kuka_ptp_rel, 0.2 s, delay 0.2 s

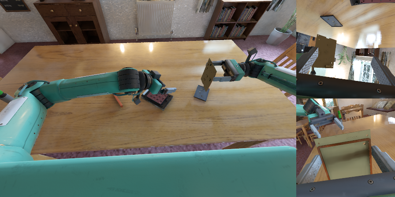R joints 69 75 -85 90 -5 70 -104, 552 -349 207, 6 99 -8, 100 -6 -1, 102. L joints 68 26 -78 124 -142 55 44, 499 -107 197, 44 -73 -53, 86 52 -1, 109. Torso joints 567. Base. Head -3 54. Camera 127 -6 588, 58 -3 -81, -5 -100 0

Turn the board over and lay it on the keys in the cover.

R: PTP_REL {A1 0.14, A2 -5.38, A3 -2.11, A4 -2.06, A5 3.49, A6 6.25, A7 -1.72}
R: GRIP(96.5)
L: PTP_REL {A1 -2.01, A2 -2.25, A3 -0.64, A4 -4.22, A5 -2.52, A6 -8.72, A7 -2.24}
SET_torso({t1 -2.0})
